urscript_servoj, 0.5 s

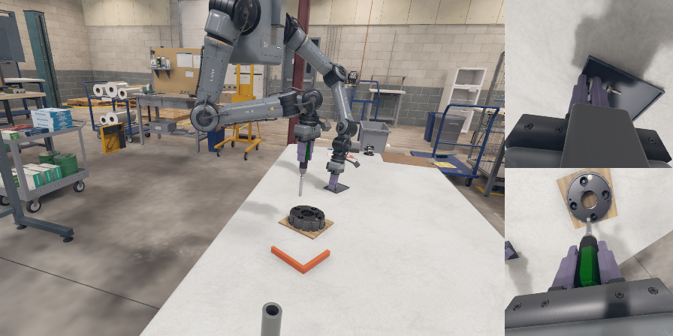R joints -16 9 -26 125 5 -106 -133, 290 -128 249, 0 0 -100, -41 -91 0, 28. L joints 52 33 -116 72 -31 -7 -65, 358 209 19, -4 -20 -98, 22 95 -20, 9. Torso joints 637. Base. Camera 525 -1080 549, -40 85 -34, 90 43 4
servoj([-0.2811, 0.1627, -0.4523, 2.1733, 0.0812, -1.8548, -2.3257]) # right
rq_move(178) # right
servoj([0.9126, 0.5757, -2.0245, 1.2652, -0.5423, -0.1149, -1.1408]) # left
rq_move(229) # left
set_torso([0.637])
set_base([0.000, 0.000, 0.0000])

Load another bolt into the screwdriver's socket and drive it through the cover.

servoj([-0.2805, 0.1628, -0.4520, 2.1754, 0.0811, -1.8576, -2.3257]) # right
rq_move(254) # right
servoj([0.9063, 0.5718, -2.0225, 1.2503, -0.5355, -0.0987, -1.1477]) # left
rq_move(254) # left
